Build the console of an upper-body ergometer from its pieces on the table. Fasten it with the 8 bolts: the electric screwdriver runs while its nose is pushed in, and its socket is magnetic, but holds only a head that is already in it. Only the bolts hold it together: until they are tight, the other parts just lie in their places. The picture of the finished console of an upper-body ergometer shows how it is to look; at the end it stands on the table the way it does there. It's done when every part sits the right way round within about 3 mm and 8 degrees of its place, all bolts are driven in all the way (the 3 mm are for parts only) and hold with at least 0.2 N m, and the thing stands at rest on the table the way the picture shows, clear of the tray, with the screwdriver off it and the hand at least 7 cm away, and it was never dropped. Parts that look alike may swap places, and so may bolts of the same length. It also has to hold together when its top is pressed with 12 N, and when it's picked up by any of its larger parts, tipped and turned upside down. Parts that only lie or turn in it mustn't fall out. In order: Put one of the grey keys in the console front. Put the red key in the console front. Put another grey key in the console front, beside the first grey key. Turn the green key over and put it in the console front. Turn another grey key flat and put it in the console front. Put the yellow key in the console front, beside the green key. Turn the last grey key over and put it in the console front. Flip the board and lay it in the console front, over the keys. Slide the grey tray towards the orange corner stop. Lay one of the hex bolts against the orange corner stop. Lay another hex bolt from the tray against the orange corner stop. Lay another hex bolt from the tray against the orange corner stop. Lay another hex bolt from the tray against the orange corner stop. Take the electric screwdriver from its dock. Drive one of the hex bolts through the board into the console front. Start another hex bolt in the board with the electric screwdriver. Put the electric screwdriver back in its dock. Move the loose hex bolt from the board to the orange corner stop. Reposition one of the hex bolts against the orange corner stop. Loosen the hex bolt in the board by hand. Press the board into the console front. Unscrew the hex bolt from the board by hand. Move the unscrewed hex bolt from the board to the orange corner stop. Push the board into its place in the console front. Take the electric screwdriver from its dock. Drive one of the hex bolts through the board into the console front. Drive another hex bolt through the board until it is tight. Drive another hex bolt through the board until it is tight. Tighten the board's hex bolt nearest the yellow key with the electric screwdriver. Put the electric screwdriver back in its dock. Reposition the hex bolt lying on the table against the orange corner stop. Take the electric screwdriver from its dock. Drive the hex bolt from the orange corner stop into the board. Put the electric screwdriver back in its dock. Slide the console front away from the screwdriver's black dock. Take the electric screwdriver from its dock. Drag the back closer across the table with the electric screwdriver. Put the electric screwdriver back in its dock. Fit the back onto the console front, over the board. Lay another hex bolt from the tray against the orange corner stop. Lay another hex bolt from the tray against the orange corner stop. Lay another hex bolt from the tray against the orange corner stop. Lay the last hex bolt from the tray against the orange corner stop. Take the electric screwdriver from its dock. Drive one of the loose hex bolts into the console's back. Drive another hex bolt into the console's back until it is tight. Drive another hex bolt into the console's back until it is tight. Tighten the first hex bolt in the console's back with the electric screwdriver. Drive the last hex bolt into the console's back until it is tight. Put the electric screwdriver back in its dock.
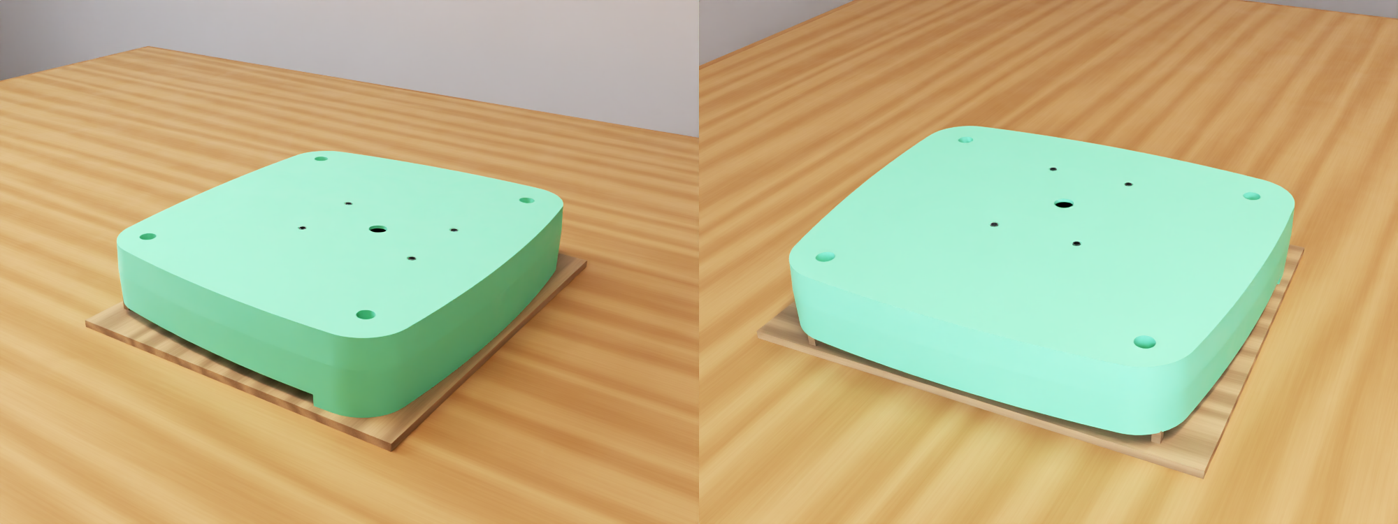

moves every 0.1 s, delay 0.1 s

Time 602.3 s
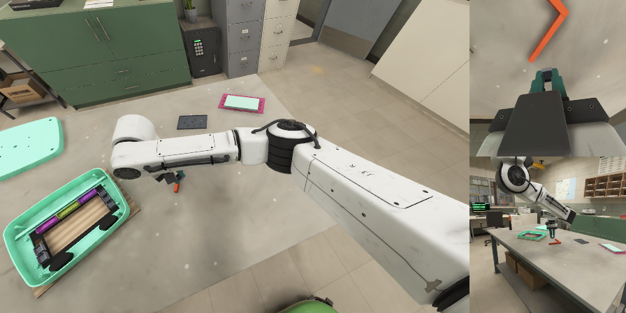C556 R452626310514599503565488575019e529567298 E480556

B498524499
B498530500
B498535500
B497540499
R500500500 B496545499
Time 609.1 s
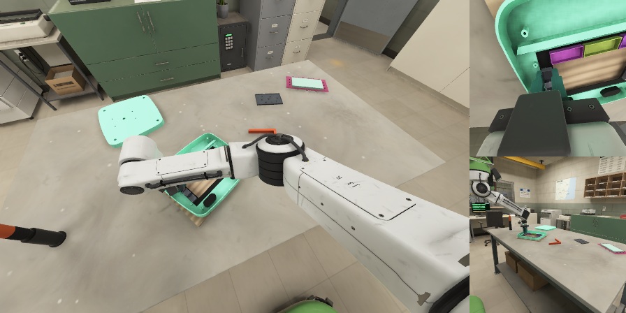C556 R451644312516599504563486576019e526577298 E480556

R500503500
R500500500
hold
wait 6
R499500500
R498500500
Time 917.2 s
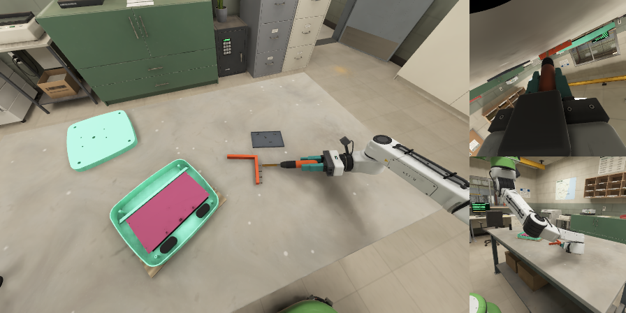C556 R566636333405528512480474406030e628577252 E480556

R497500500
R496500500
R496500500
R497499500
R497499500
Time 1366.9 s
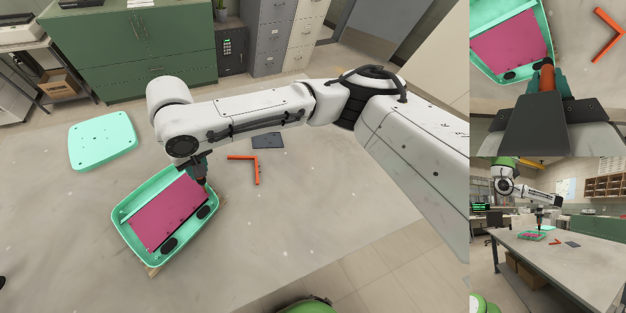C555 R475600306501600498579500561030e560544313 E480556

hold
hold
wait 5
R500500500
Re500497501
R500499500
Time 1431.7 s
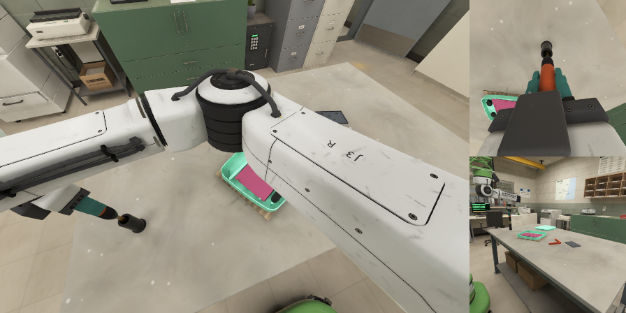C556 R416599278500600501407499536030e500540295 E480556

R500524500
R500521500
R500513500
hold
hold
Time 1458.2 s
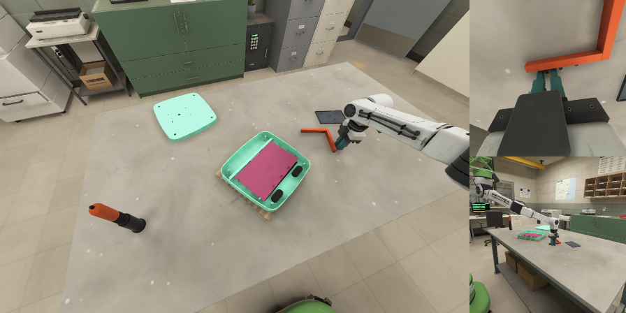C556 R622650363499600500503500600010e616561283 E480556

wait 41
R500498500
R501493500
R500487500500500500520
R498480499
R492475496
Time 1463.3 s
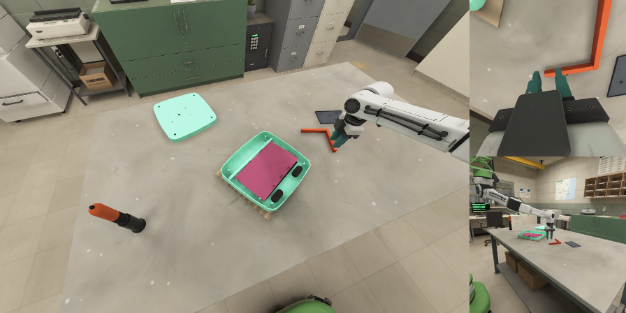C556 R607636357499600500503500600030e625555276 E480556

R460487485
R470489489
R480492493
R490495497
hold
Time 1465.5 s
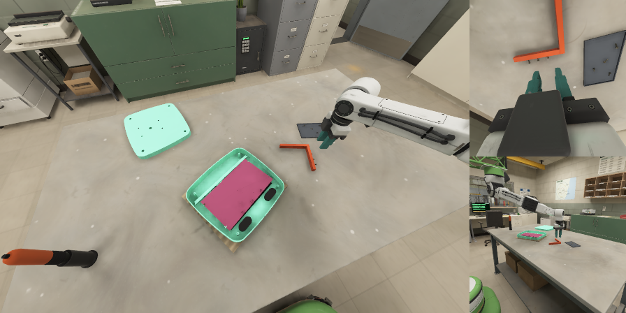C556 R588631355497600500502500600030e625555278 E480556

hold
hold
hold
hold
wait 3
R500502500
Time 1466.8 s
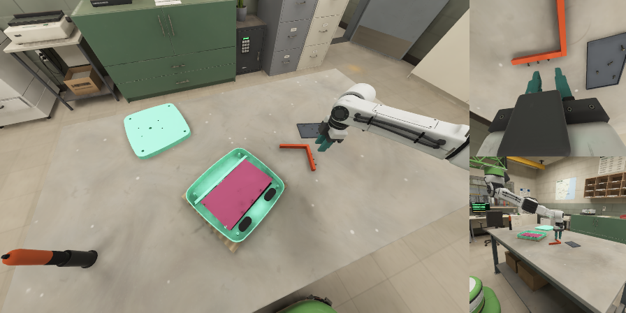C556 R588637354497600500502500600030e623558278 E480556

R500513499
R500506500
hold
hold
hold
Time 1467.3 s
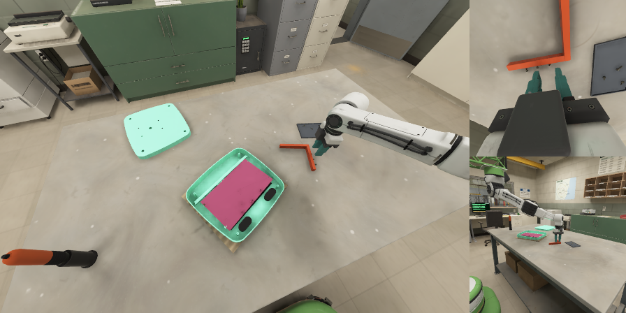C556 R588643354497600500502500600030e622562278 E480556

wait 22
R501503500500500500490
R501509501
R500515502
R500516502
R500512501
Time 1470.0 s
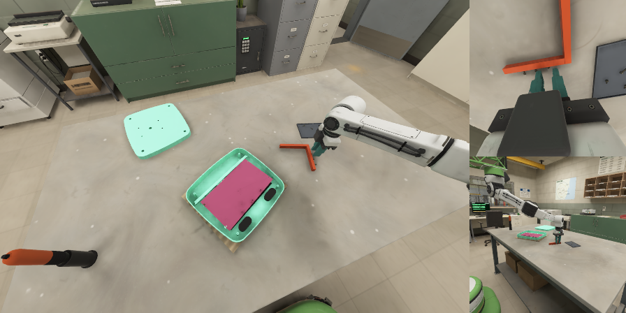C556 R588648355497600500502500600020e620564278 E480556

hold
hold
R500500500
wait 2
R500501499
R500502499
R500502500
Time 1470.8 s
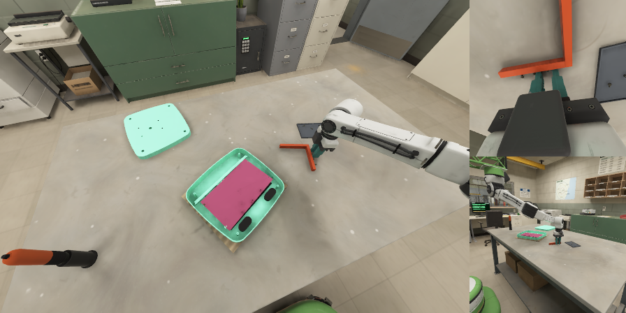C556 R588650355497600500502500600020e620566278 E480556

R500502500
R500502499
R500503499e500498501
R500503500
R500502500
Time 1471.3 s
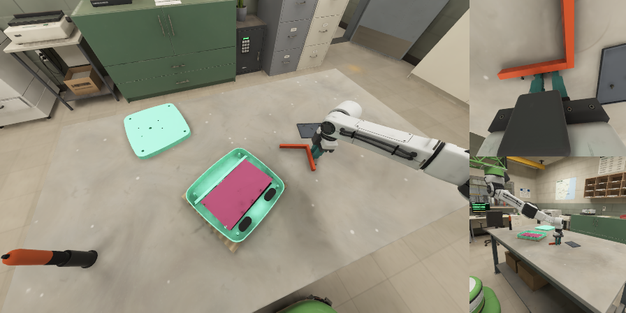C556 R588651355497600500502500600020e619565279 E480556

R500500500
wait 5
R500500500500500500480
hold
hold
hold
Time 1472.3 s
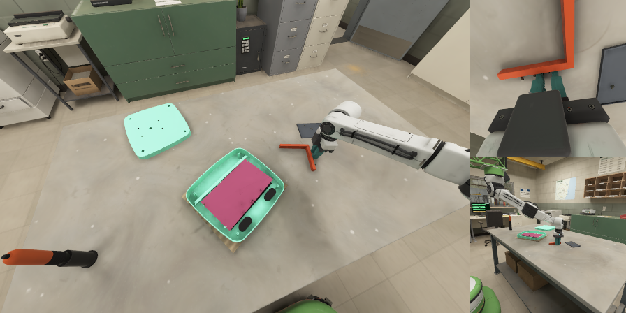C556 R588651355497600500502500600013e619565279 E480556

hold
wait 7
R499500500
R502499500
R506499500
R510499500
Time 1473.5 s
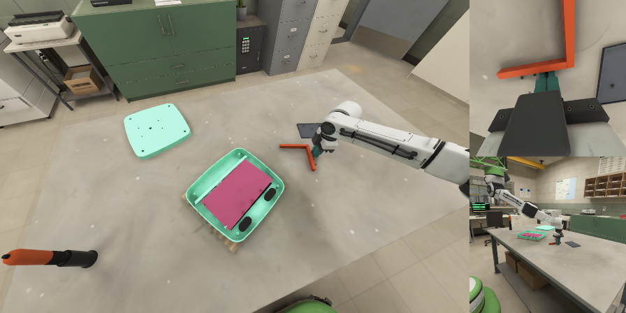C556 R588651355497600500502500600006e619565279 E480556

R511499500
R511499500
R511500500
R511500500
R510500500
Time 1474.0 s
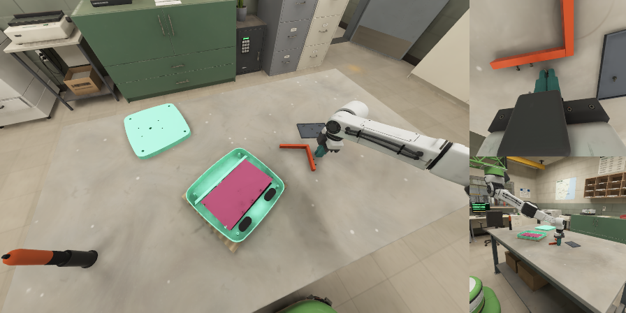C556 R594651355497600500502500600006e621565277 E480556

R506499500
hold
hold
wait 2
R500500500500501500515
R500500500500501500504
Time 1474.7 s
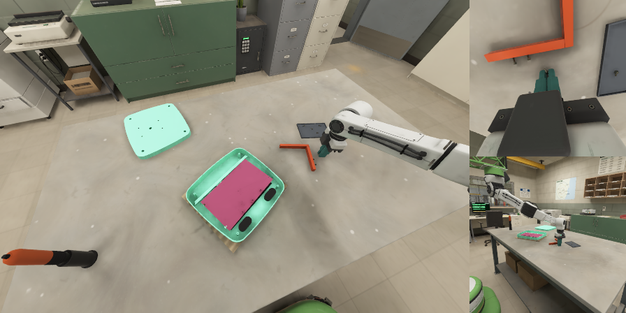C556 R596651355497600500503500600006e621565277 E480556

hold
hold
hold
hold
hold
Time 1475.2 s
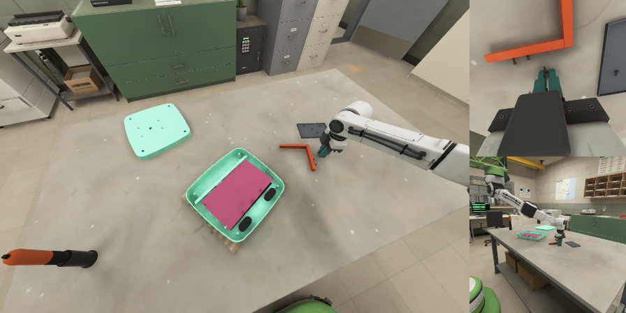C556 R596651355497600500503500600009e621565277 E480556

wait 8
R500497500500500500531
R500490500
R500485499
R500483499
R500486500
R500492500
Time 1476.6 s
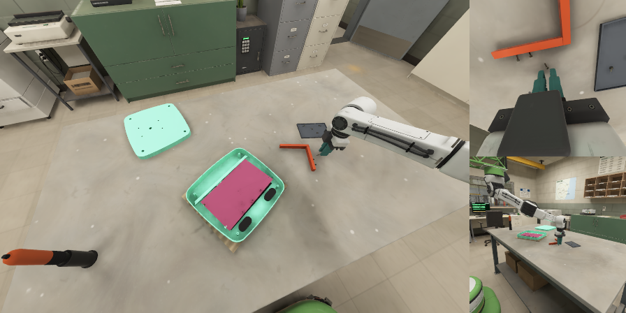C556 R596646355497600500503500600016e623563276 E480556

hold
hold
hold
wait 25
R500500500500499500490
R500500501500494500500
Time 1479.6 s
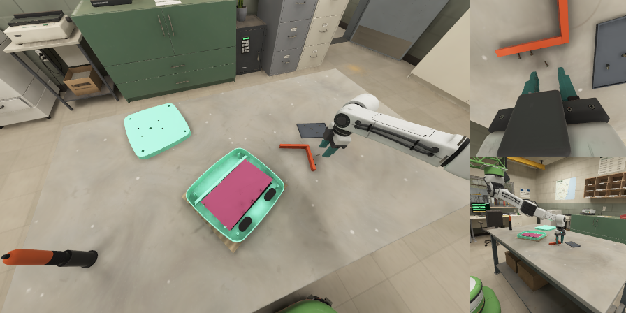C556 R596644355497600500503500600040e623562276 E480556

R501500501500488499500
R501500501501483499500e500493504
R501500502501481499500
R500500502500484499500
R500501501500489499500
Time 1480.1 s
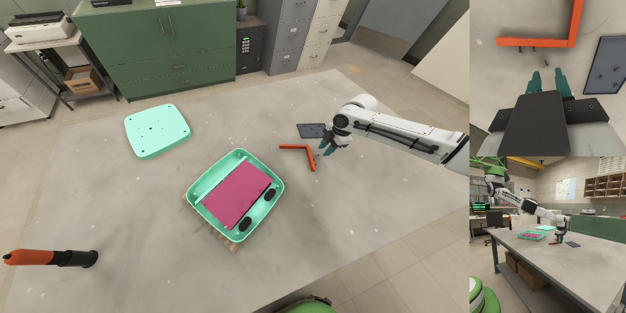C556 R597645355499600500476500597030e623560278 E480556

R500500500500494499500
hold
hold
hold
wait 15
R500502500500500500481
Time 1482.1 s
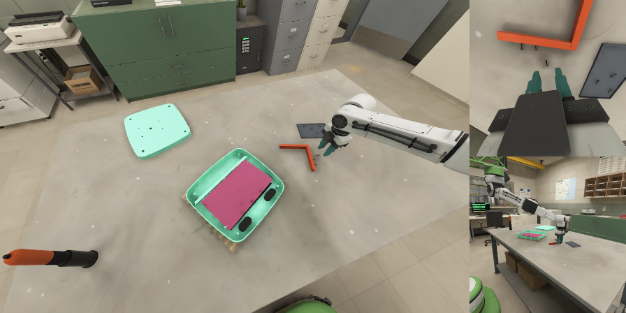C556 R597645355500600500471500596030e623559278 E480556

R500507500
R500510500
R500511500
R500508500
hold
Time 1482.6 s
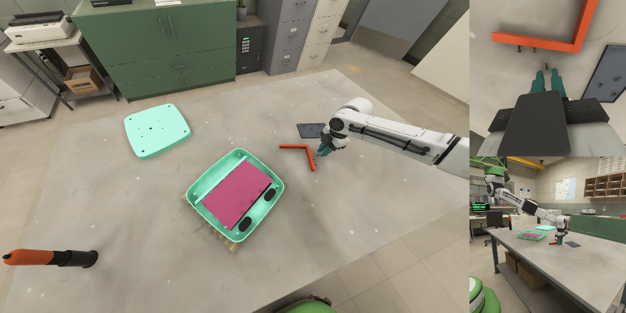C556 R597649356500600500471500596011e621562278 E480556

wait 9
R500500500
R500502500
R499503500
R500503500
R500503500
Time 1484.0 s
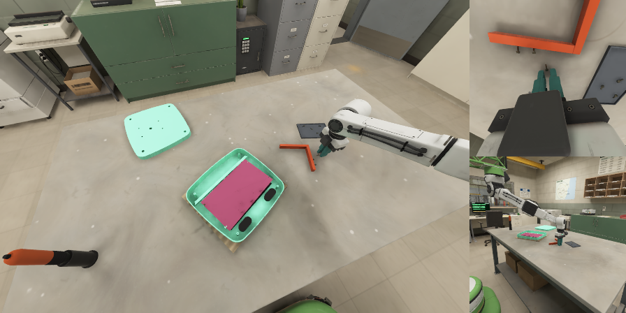C556 R596650356500600500471500596011e621563279 E480556

R500503499
R500503499
R501503500
R501503501
R500500500
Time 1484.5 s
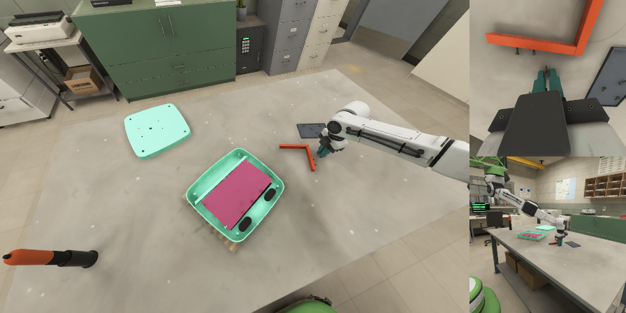C556 R597652355500600500471500596012e621563279 E480556

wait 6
R500500500500500500489
hold
hold
hold
hold
hold
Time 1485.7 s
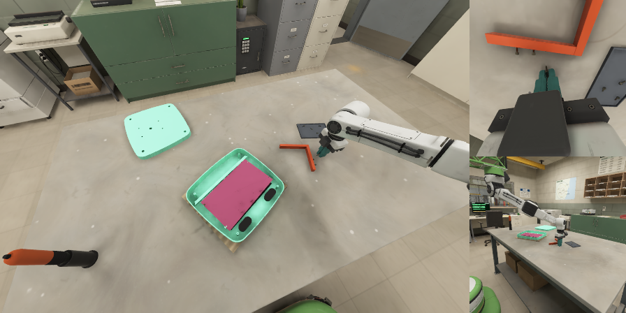C556 R597652355500600500471500596006e621563279 E480556

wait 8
R500495500500501500500
R499485500500502500500
R496480499500508500500
R489483498500517500500
R486488498500522500500
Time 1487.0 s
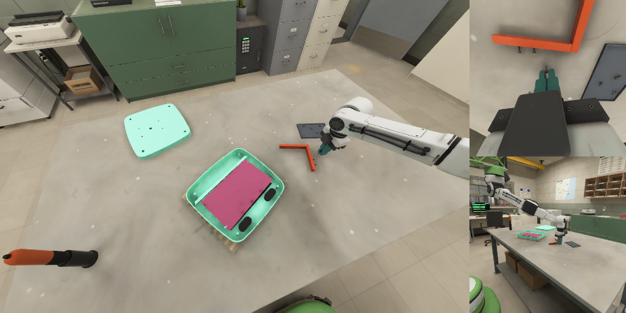C556 R596647355500600500476500597006e622561278 E480556

R487492498500519500500
R492495498500512500500
hold
R499499499500502501500
hold
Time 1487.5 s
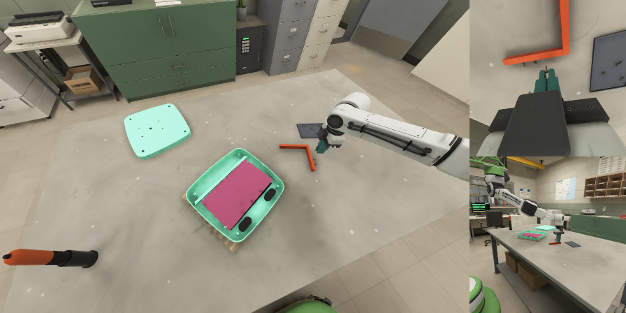C556 R591643355500600500502500600006e622563277 E480556

R500500500500500500500
hold
hold
hold
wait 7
R499504500
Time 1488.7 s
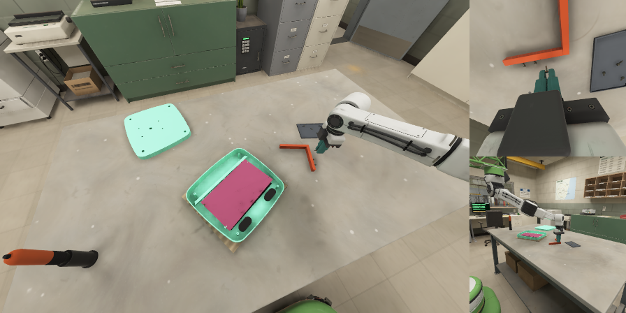C556 R591643355500600500503500600006e622563277 E480556

R497511501
R496517502e494506504
R497517501
R499512500
hold
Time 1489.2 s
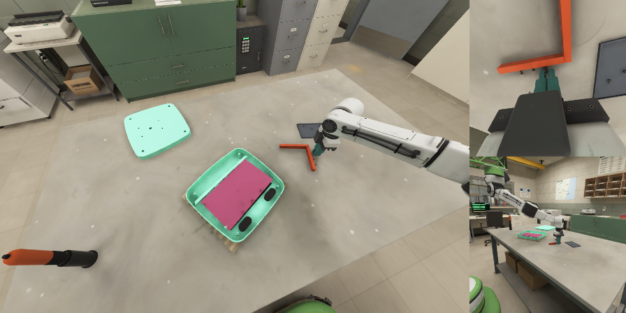C556 R590650355500600500503500600006e620565278 E480556

hold
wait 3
R500501500
R500503500
R500504500
R500504500
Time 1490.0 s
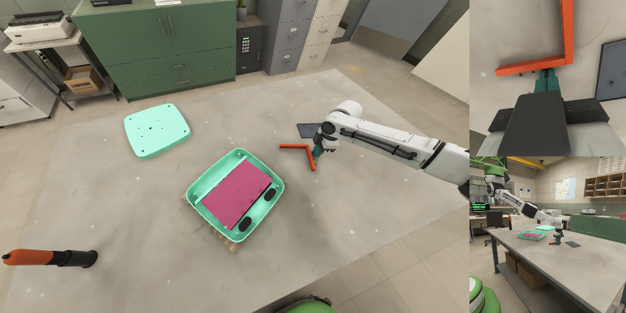C556 R590651355500600500503500600006e619566278 E480556

R500504500
R500500500
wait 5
R500500500500500500515
R500500500500500500504
hold
hold
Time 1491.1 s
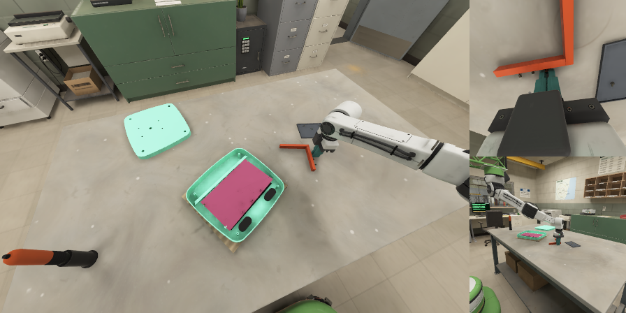C556 R590651355500600500503500600006e619566279 E480556

hold
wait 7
R500499499
R500495500
R500489500500500500540
R499481499500500500540
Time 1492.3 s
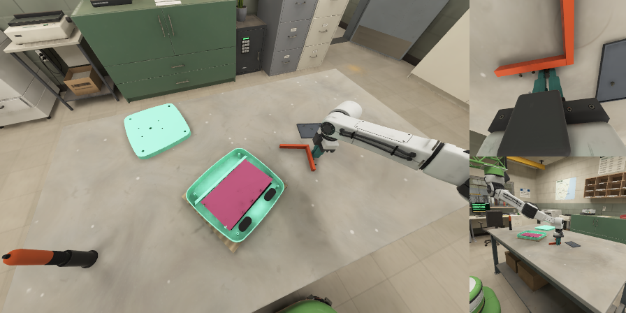C556 R590650355500600500503500600010e620565278 E480556

R497474497500500500540
R489471489500500500540
R481471481500500500540
R479477480500500500540
R483484485500500500540e506493496
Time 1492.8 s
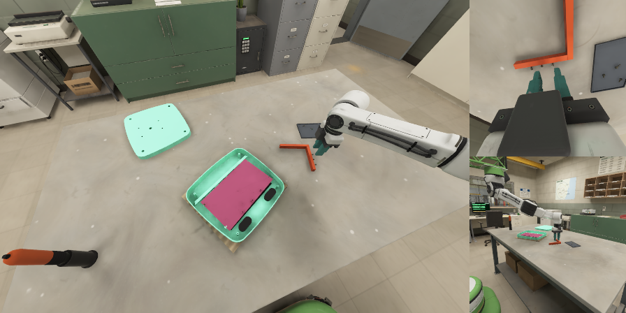C556 R584637350500600501503499600036e625561275 E480556

R491492491499500500536
hold
hold
R499500500
hold
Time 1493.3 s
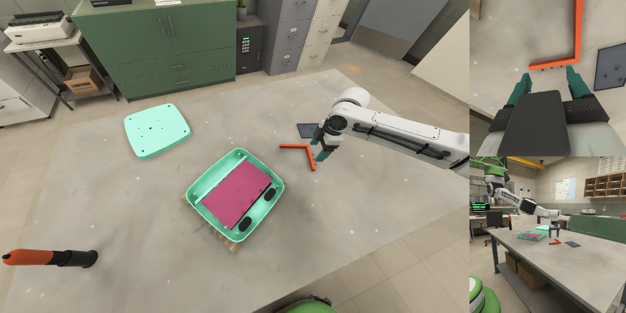C556 R581634347500600500502500600077e625559275 E480556

hold
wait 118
R499499499500500500460
R492498494500503500460
R483496487501506500460
R472493480500509500460
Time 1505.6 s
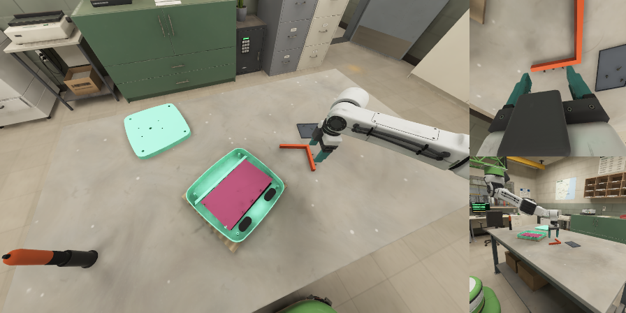C556 R578633345500600500505500600069e625560274 E480556

R464491475500510500466
R460492473500512500500
R460494471500512500500e493511502
R460497471500512500500
R459499471500512500500
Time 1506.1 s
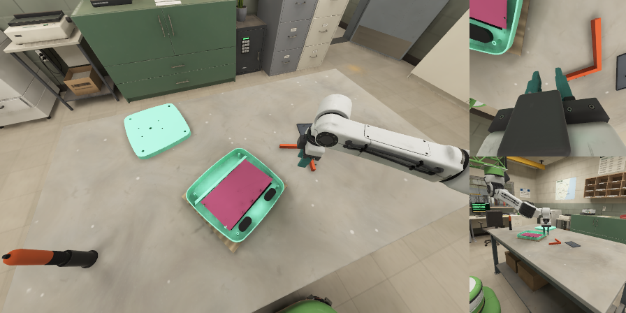C556 R560630332500600501525499597030e624565273 E480556

R459500472499513500500
R459500472499513500500
R459500472500512500500
R459500471500512501500e479518509
R458502471500512501500
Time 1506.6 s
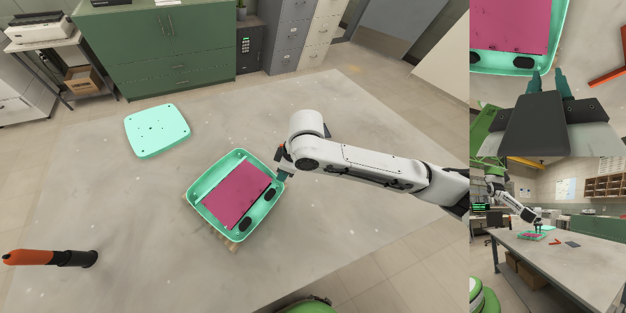C556 R536630315500600500548500588030e613576278 E480556

R458504471500512500500e474514514
R459505473500512500500e474506518
R463506475500512500500
R470505480500509500500e479505513
R478504484500506500500e485497515
